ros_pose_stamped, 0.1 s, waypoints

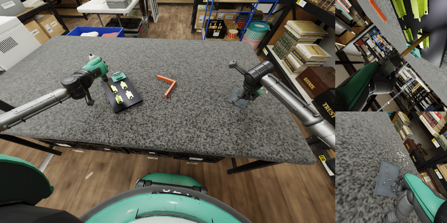R 547 -301 41, -11 14 -98, 63 -75 -17, 39, tips 15 10 116, 15 84 117, 6 43 74, -10 40 66, -21 39 59. L 604 418 173, 75 66 -8, -64 75 15, 0, tips 35 -64 103, 20 -39 66, 5 -38 66, -9 -33 62, -22 -31 60. Base. Camera 136 8 508, 55 7 -83, 10 -99 -2
right_pose: {position: {x: 0.5467, y: -0.3010, z: 0.0408}, orientation: {x: -0.936, y: -0.341, z: 0.027, w: 0.083}}
right_gripper: {position: 0.0390}
right_thumb: {thumb_x: 0.0147, thumb_y: 0.0097, thumb_z: 0.1156}
right_index: {index_x: 0.0151, index_y: 0.0839, index_z: 0.1166}
right_middle: {middle_x: 0.0060, middle_y: 0.0435, middle_z: 0.0742}
right_ring: {ring_x: -0.0098, ring_y: 0.0403, ring_z: 0.0658}
right_little: {little_x: -0.0215, little_y: 0.0392, little_z: 0.0594}
left_pose: {position: {x: 0.6041, y: 0.4178, z: 0.1734}, orientation: {x: -0.205, y: 0.706, z: 0.285, w: 0.615}}
left_gripper: {position: 0.0000}
left_thumb: {thumb_x: 0.0345, thumb_y: -0.0641, thumb_z: 0.1028}
left_index: {index_x: 0.0202, index_y: -0.0391, index_z: 0.0661}
left_middle: {middle_x: 0.0051, middle_y: -0.0378, middle_z: 0.0662}
left_ring: {ring_x: -0.0095, ring_y: -0.0333, ring_z: 0.0624}
left_little: {little_x: -0.0217, little_y: -0.0314, little_z: 0.0602}
base: {forward: 0.0000, left: 0.0000, turn_left: 0.000}

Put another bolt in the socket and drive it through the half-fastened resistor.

right_pose: {position: {x: 0.5475, y: -0.3003, z: 0.0408}, orientation: {x: -0.936, y: -0.341, z: 0.028, w: 0.083}}
right_thumb: {thumb_x: 0.0145, thumb_y: 0.0104, thumb_z: 0.1149}
right_index: {index_x: 0.0149, index_y: 0.0841, index_z: 0.1168}
right_middle: {middle_x: 0.0062, middle_y: 0.0437, middle_z: 0.0732}
right_ring: {ring_x: -0.0098, ring_y: 0.0402, ring_z: 0.0659}
right_little: {little_x: -0.0211, little_y: 0.0393, little_z: 0.0585}
left_pose: {position: {x: 0.6040, y: 0.4178, z: 0.1677}, orientation: {x: -0.202, y: 0.703, z: 0.288, w: 0.618}}
left_thumb: {thumb_x: 0.0340, thumb_y: -0.0653, thumb_z: 0.1020}
left_index: {index_x: 0.0209, index_y: -0.0471, index_z: 0.0572}
left_middle: {middle_x: 0.0047, middle_y: -0.0449, middle_z: 0.0583}
left_ring: {ring_x: -0.0104, ring_y: -0.0413, ring_z: 0.0529}
left_little: {little_x: -0.0216, little_y: -0.0395, little_z: 0.0485}
base: {forward: 0.0002, left: -0.0006, turn_left: 0.000}
